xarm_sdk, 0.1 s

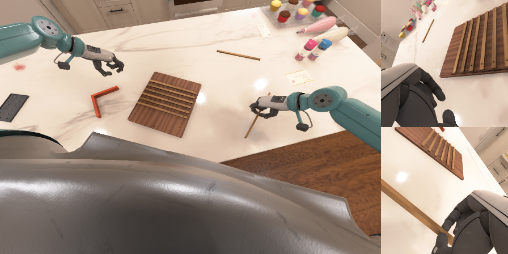R 456 -208 45, 0 0 -100, 37 93 0, 0, tips 18 36 106, 19 54 108, 7 43 69. L 473 460 92, 0 0 -100, -64 77 1, 10, tips 18 -29 106, 17 -65 108, 6 -44 74. Base. Head 15 69. Camera 133 14 548, 35 9 -93, 25 -97 0
right.set_servo_cartesian([455.7, -207.7, 45.2, 179.9, 0.0, 158.1])
right.set_gripper_position(0)
right.move_thumb(17.8, 35.5, 106.1)
right.move_index(18.8, 54.4, 107.9)
right.move_middle(6.6, 43.4, 68.8)
left.set_servo_cartesian([473.1, 459.8, 91.7, 179.7, 0.1, -140.4])
left.set_gripper_position(90)
left.move_thumb(17.5, -29.0, 106.0)
left.move_index(17.5, -64.7, 107.9)
left.move_middle(6.1, -43.7, 73.7)
base.move(0.0, 0.0, 0.0)
head.move(14.5, 68.8)

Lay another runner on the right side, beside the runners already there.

right.set_servo_cartesian([450.0, -178.5, 52.1, 180.2, -0.4, 172.6])
right.move_thumb(18.3, 37.4, 105.4)
right.move_index(18.8, 52.6, 106.9)
right.move_middle(6.5, 43.3, 69.4)
left.set_servo_cartesian([473.0, 459.7, 91.9, 179.7, 0.0, -140.4])
left.set_gripper_position(91)
left.move_thumb(17.5, -28.9, 106.0)
left.move_index(17.3, -65.3, 107.7)
left.move_middle(6.1, -43.7, 73.9)
